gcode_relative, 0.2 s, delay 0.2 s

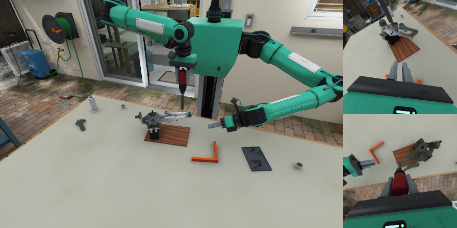R 453 -44 1123, 1 0 -100, 0 -100 0, 37. L 482 117 913, -3 -84 -54, -81 34 -48, 14. Base. Camera 1177 195 1510, -73 -31 -61, -37 93 -3

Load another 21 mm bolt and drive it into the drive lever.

T1 G91 G1 X-15.6 Y-16.1 Z-6.4 A0.0 B0.0 C0.0 S0.0
T2 G91 G1 X-5.1 Y24.6 Z-14.1 A6.9 B-8.0 C-8.1 S13.6
